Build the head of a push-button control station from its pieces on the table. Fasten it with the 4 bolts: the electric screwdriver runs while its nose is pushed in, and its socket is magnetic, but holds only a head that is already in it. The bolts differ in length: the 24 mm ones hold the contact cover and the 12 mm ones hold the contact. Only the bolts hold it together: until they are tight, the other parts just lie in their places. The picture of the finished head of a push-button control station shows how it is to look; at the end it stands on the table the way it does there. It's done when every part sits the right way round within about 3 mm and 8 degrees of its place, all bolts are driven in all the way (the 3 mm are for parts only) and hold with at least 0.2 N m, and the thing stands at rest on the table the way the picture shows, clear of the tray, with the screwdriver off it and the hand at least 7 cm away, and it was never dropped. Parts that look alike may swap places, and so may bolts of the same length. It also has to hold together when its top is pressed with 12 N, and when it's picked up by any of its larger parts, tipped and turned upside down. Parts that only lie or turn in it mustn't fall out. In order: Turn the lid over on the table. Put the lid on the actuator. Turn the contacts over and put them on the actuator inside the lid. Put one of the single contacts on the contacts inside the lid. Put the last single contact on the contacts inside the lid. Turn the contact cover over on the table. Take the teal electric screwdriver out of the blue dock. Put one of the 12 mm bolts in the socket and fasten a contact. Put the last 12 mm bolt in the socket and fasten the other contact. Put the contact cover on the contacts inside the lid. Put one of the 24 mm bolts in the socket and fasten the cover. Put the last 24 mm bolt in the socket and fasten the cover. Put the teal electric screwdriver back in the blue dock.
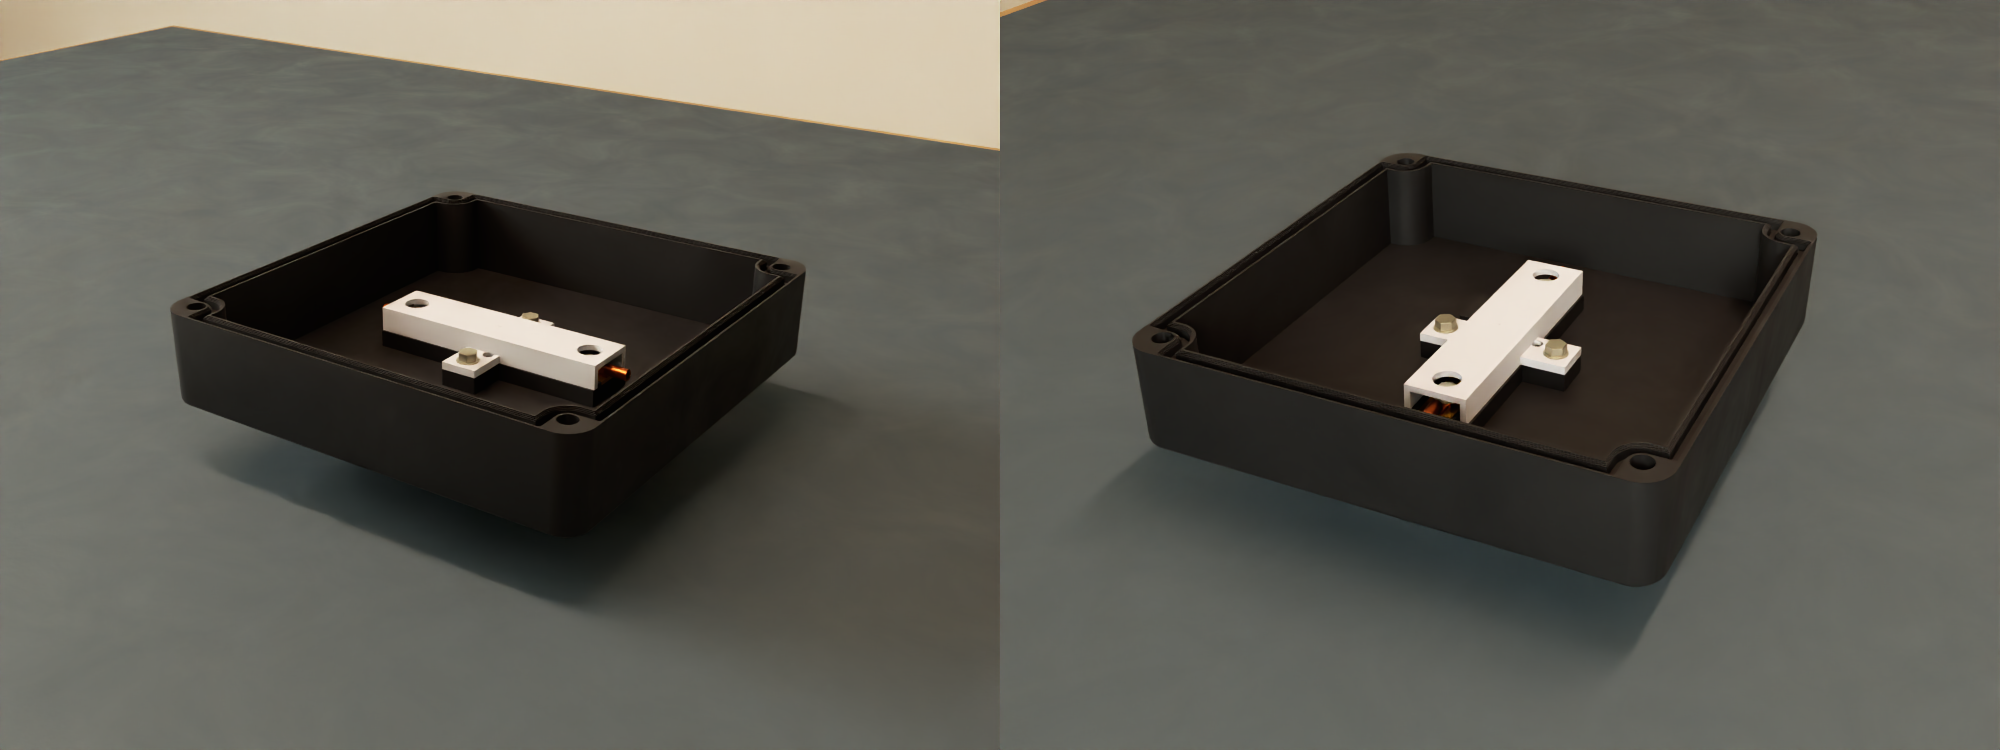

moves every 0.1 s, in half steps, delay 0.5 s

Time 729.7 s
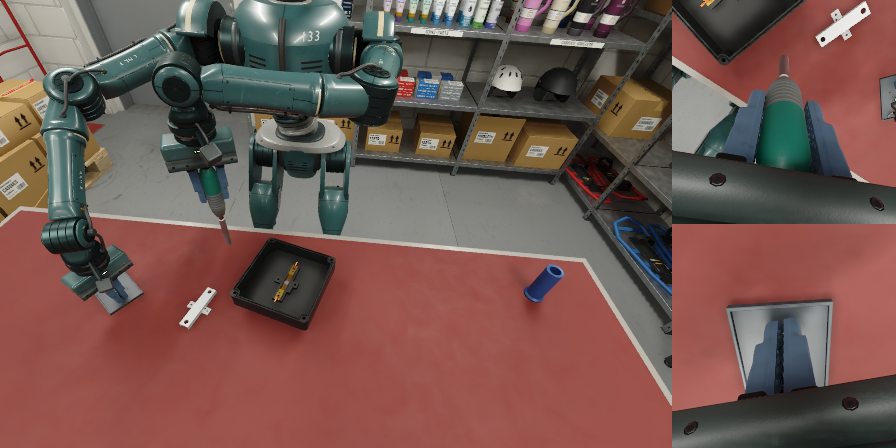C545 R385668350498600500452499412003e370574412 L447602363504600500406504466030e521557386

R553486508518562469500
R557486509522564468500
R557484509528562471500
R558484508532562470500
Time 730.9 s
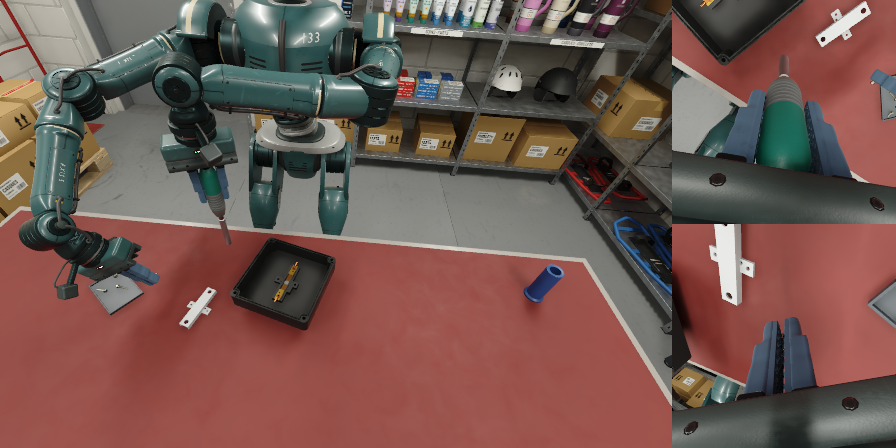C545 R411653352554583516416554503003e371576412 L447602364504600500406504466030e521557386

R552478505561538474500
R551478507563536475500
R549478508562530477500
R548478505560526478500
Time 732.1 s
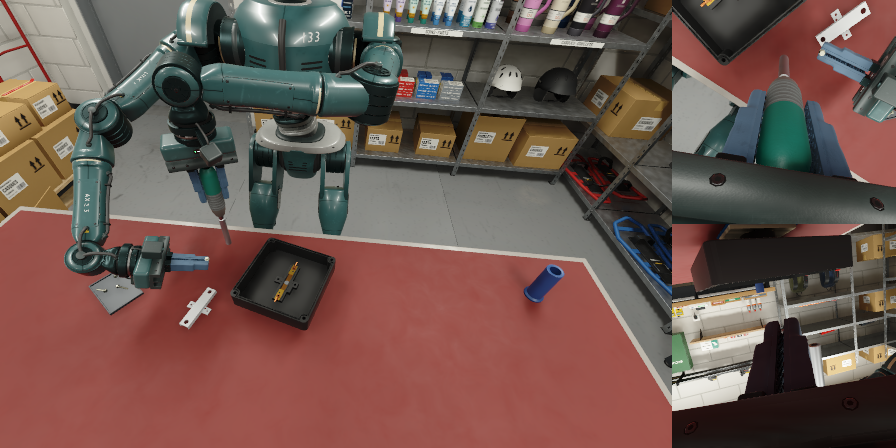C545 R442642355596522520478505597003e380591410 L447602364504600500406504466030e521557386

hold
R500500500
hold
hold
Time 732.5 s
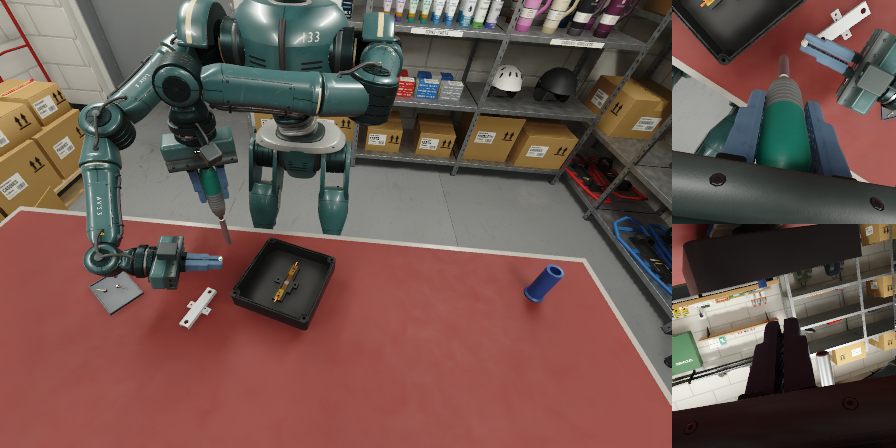C545 R447643356596520520479503598003e381592410 L447602364504600500406504466030e521557386

hold
hold
hold
hold
R500500500
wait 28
L499500497500502500500
L497500492500510500500
L494502484500522500500
L488504477500530500500
L485504474500534500500
L484504476500534500500
L489506480500528500500
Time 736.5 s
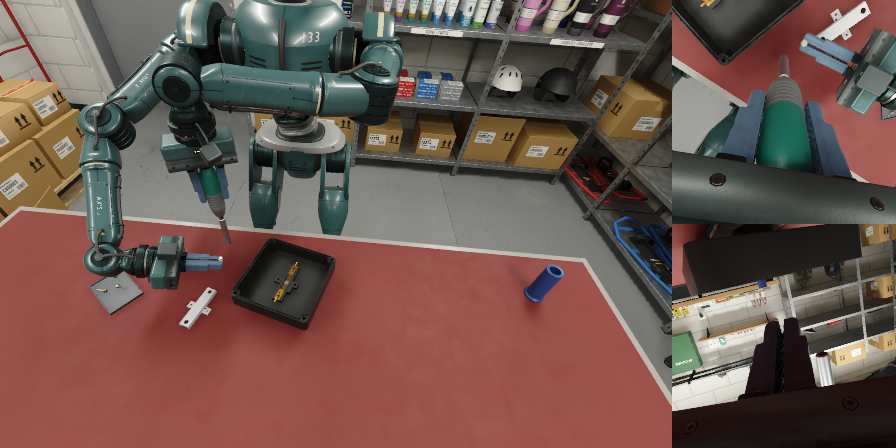C545 R447643356596520520479503598003e381592410 L447602363504600500406504467030e520557386

L494506489
L497506497
L500506500
hold
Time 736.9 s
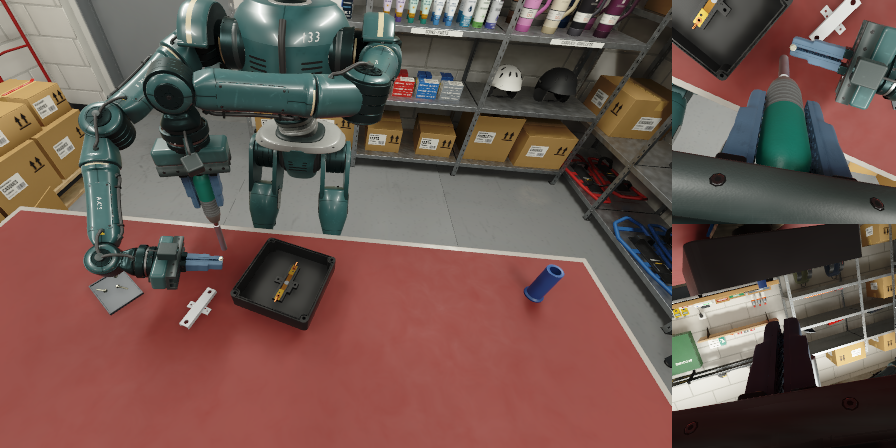C545 R447643356596520520479503598003e381592410 L445603359504600499401504488030e515557387

L500502500
L500502500500502500500
hold
L500502500
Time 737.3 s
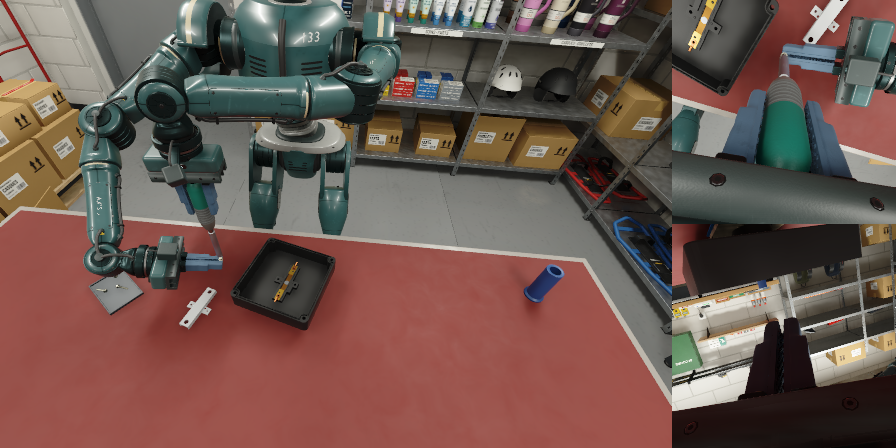C545 R447643356596520520479503598003e381592410 L443605357504600499400504498030e514558387

L501500498
L501500498
L501500503
L500500504
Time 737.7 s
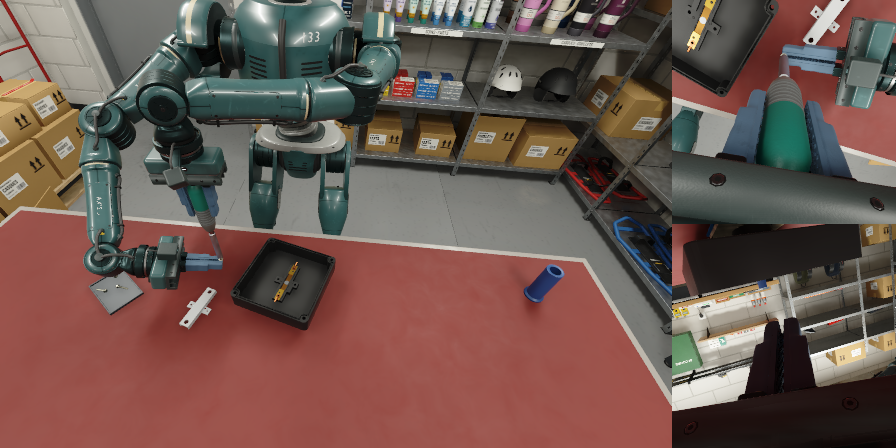C545 R447643356596520520479503598003e381592410 L443606357504600499400504498030e514558387

L498500504
L497498501
L498498499
L503498499500498500500
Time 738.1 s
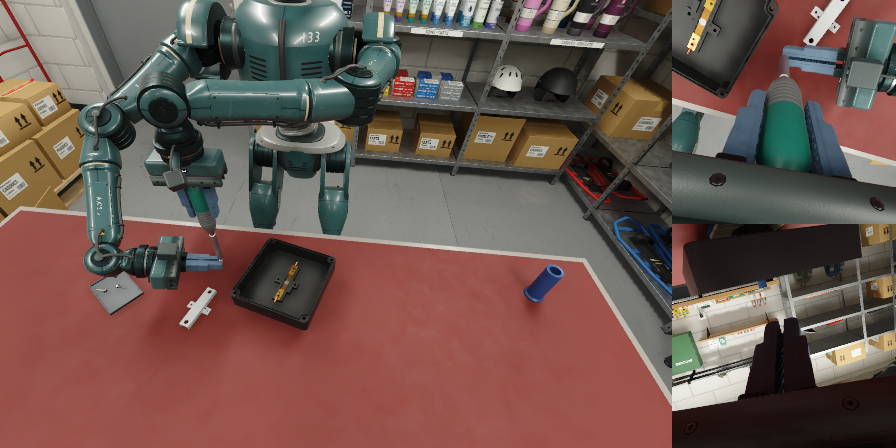C545 R447643356596520520479503598003e381592410 L444606357504600499400504498030e514558387

L502500501500492500500
L499502502
L499502502502508501500
L499502502502516501500
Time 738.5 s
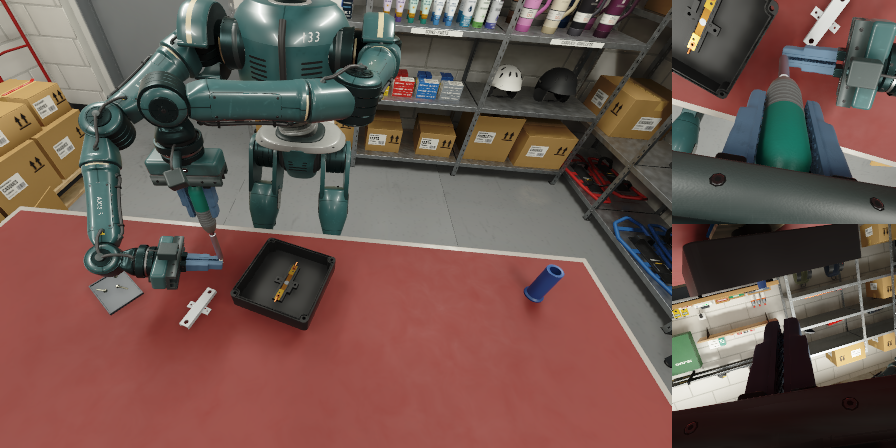C545 R447643356596520520479503598003e381592410 L443606357505600499400505498030e514558387

L499502502502506501500
L499500502502494501500
hold
L499498502
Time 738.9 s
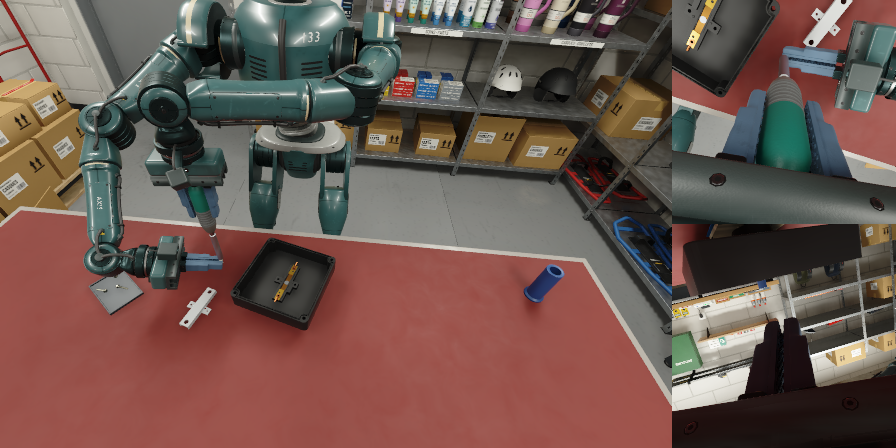C545 R447643356596520520479503598003e381592410 L443606357505600498400505495030e514559387

hold
hold
hold
hold
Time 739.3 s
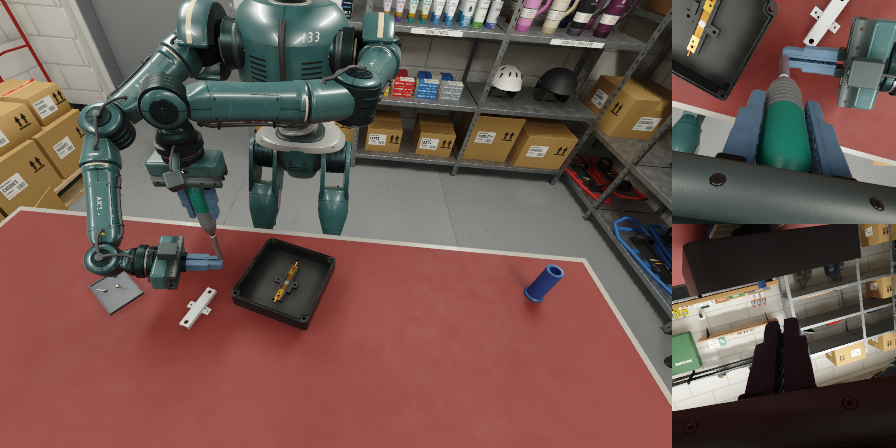C545 R446643356596520520479503598003e381592410 L443607357504600498400504498030e514559387

L499498502
hold
hold
hold
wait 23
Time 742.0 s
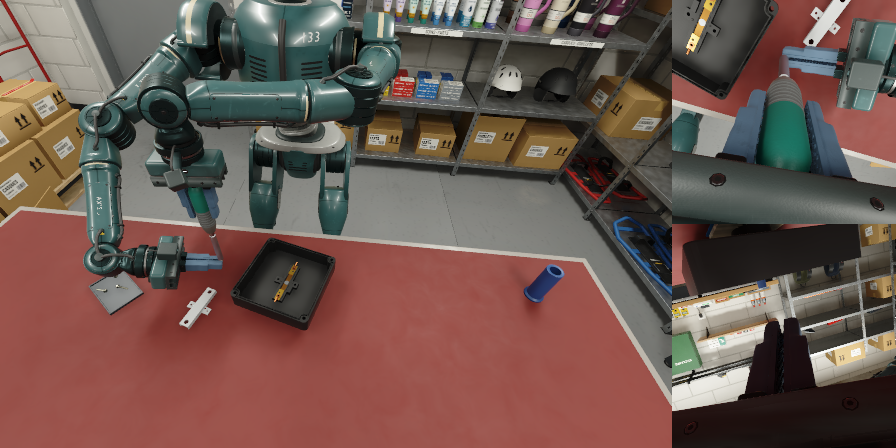C545 R446643356596520520479503598003e381592410 L443607357505600498400505498030e514559387

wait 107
R500500500500502500514
R501500498500502500506
hold
hold
R500500500500500500507
R497500501
hold
hold
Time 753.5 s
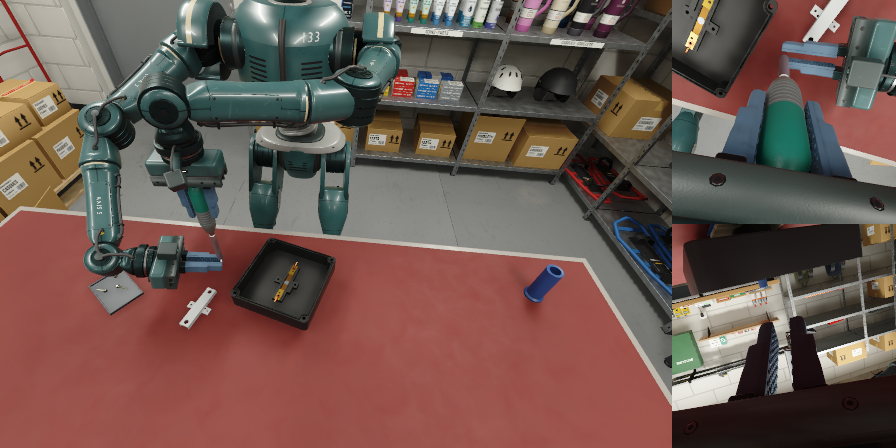C545 R447643356596520519480503598009e380592410 L443607357504600499400504498030e514559387

R498500499 L500496500
R492498499 L500486500
R482494496499500502505 L501474498
R468490493498498504500 L510466502
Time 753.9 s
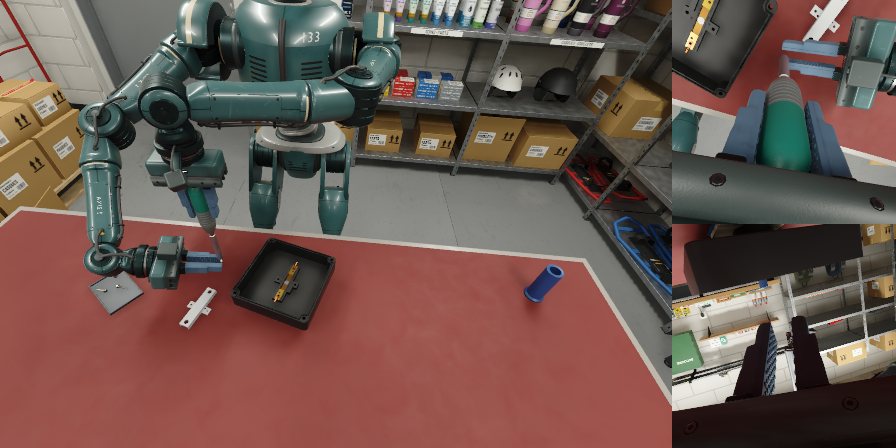C545 R446643356596520519480503598015e380592411 L443607357504600499400504498030e514559387

R472490490496498509500 L525468507500502500500
R515498491490494522500 L550490511500504500500
R562504492485492535505e509450475 L570514515500506500500
R591508492482488540500 L582528518500506500500
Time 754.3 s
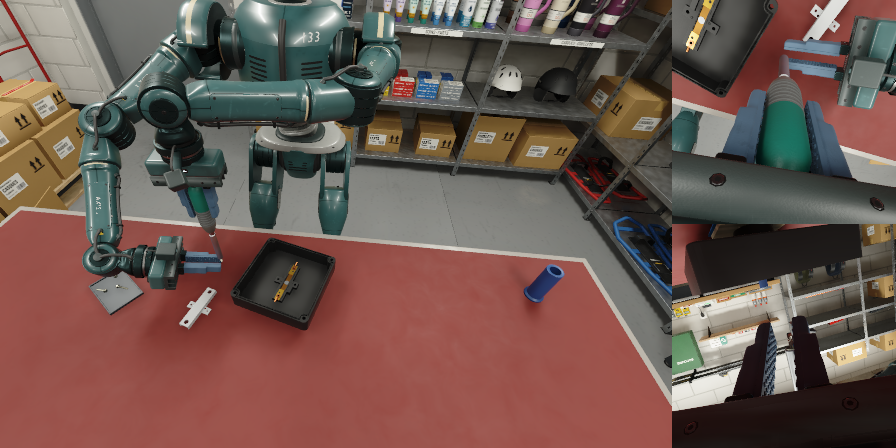C545 R445643356596520519480503598015e380591411 L443605357504600499400504498030e514558387

R596510489482488542500 L583530521500506500500
R597510488482488542500 L580528522500506500500
R598508486481486544500 L582526522501506498500
R594506489484486543500 L581526520503506499500
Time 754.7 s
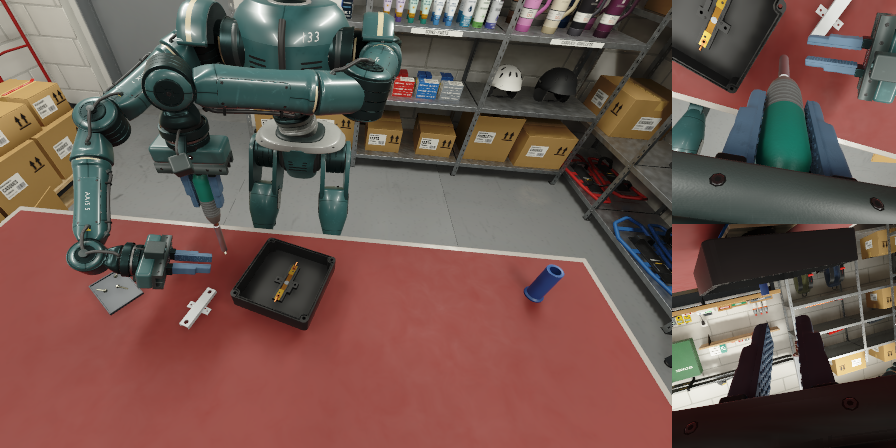C545 R445642354593532521476506597024e380585408 L450601359504600499400504500030e525557385

R586508492486486537500 L573526518502506501500
R567516496488490528500 L554526512
R550526500492494518500 L535524509500502500500
R534536506 L518528504501502498500
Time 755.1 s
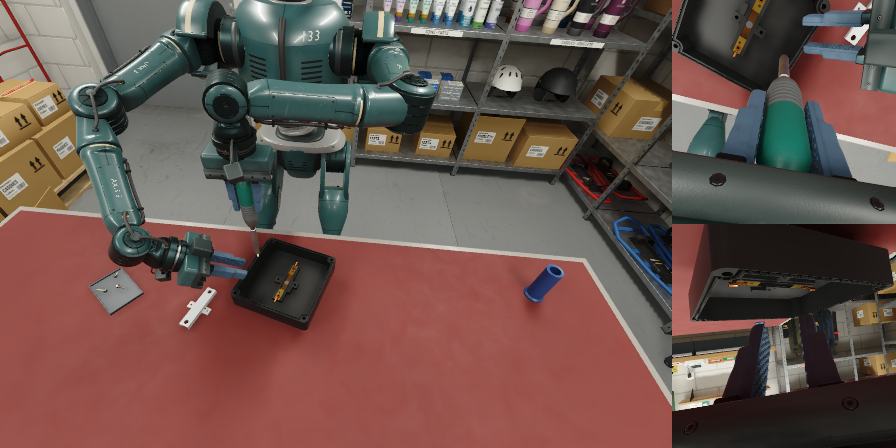C545 R465644351576560522465509593025e393575399 L467608363504600498400504505030e544561385

R527538507 L506528501
R521534507500500500500 L501526498
R515524506 L498522499
R507514503 L500512500
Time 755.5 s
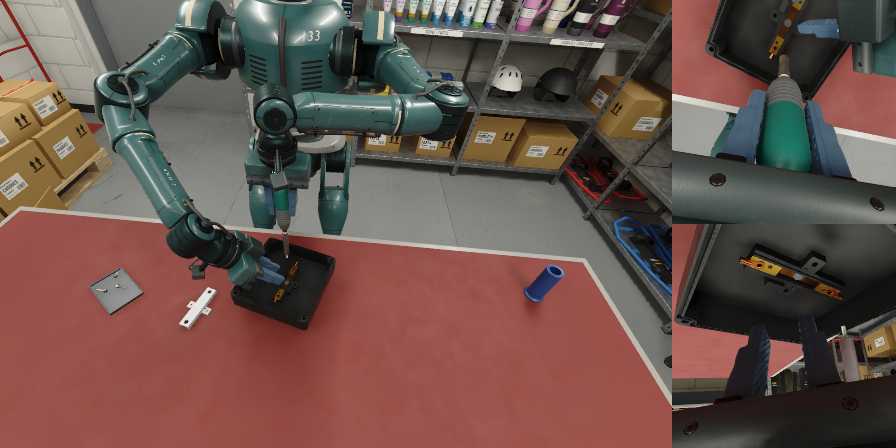C545 R481647350557579521455509589025e410569394 L481613367503600498400503508030e556565387

hold
hold
hold
hold
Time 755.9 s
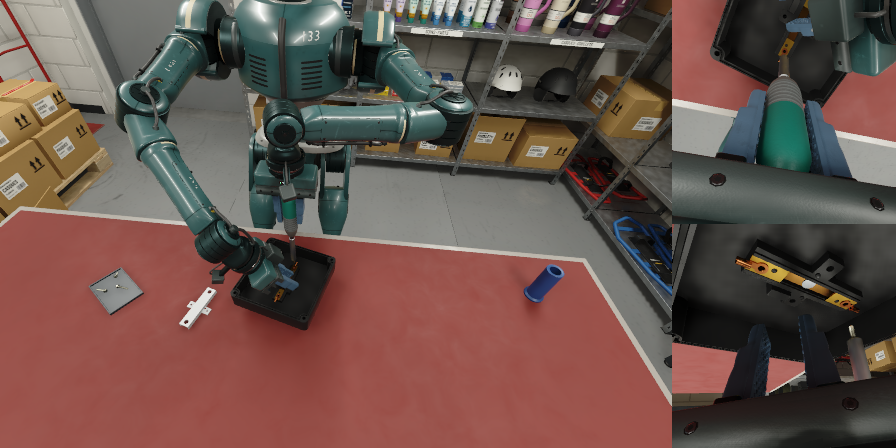C545 R487654351556580521454508588025e415574394 L482619367504600499400504509030e557567388

hold
hold
hold
hold
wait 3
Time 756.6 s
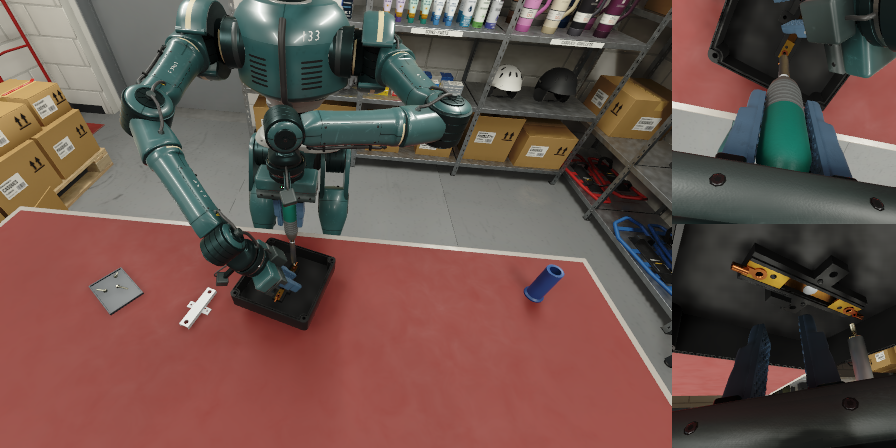C545 R487655352556580521454508588025e415575394 L482620367504600498400504509030e557568388

hold
hold
hold
hold
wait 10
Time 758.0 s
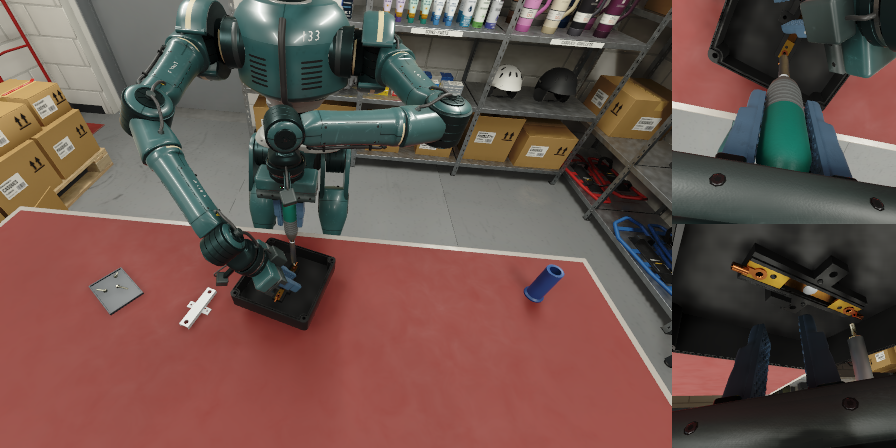C545 R487655352556580521454508588025e415575394 L482620367504600498400504509030e557568388

hold
hold
hold
hold
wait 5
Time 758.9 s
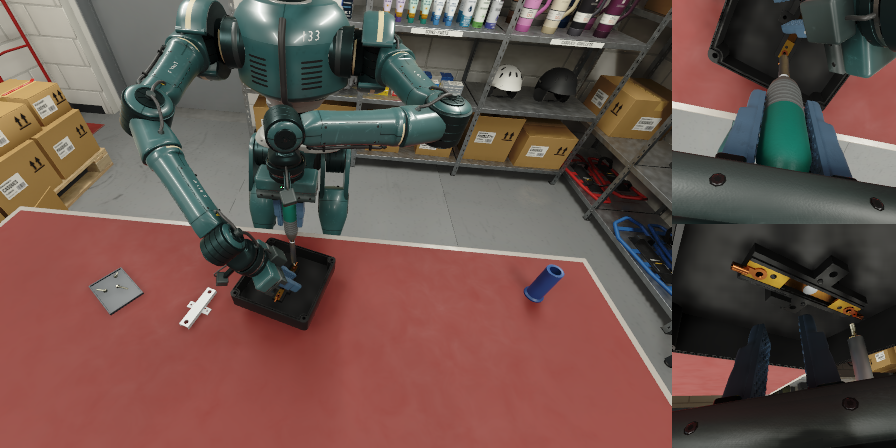C545 R487655352556580521454508588025e415575394 L482620367504600498400504509030e557568388

hold
hold
hold
hold
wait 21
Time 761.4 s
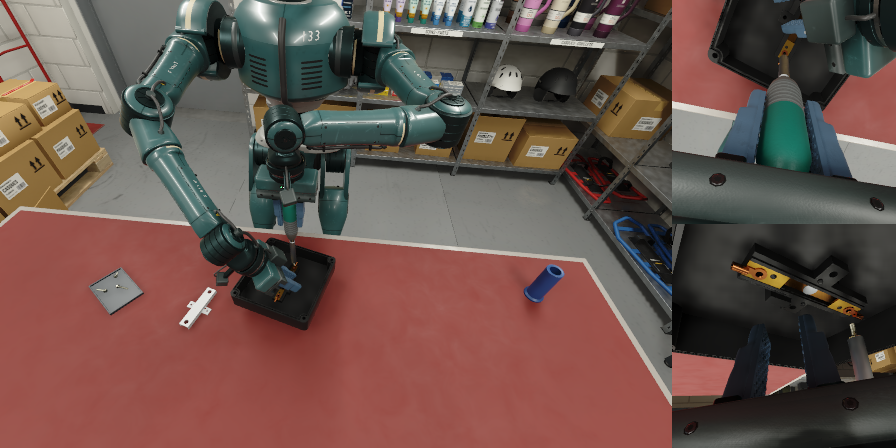C545 R487655352556580521454508588025e415575394 L482620367504600498400504509030e557568388

hold
hold
hold
hold
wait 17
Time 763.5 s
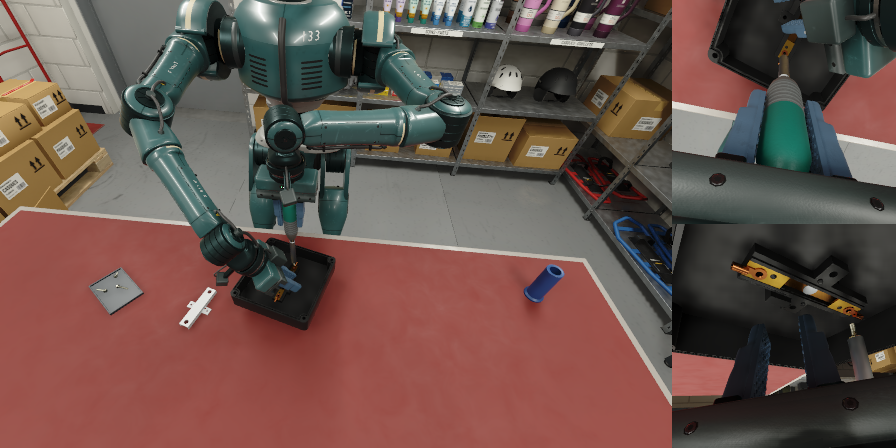C545 R487655352556580521454508588025e415575394 L482620367504600498400504509030e557568388

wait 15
R500504500500498500500
R500512500502496501500
R499520502
R500522500
R500520500
R500518500
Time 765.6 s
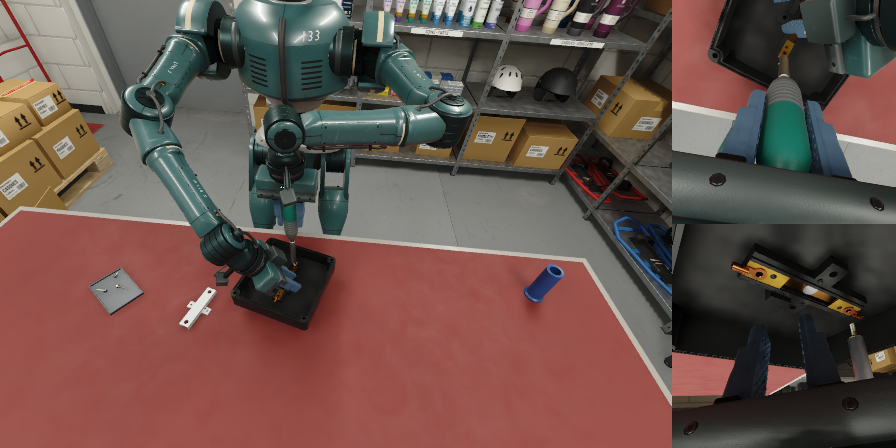C545 R487655352556580521454508588025e415575394 L482620367504600498400504509030e557568388

R500520500
hold
hold
R499518502497500501500
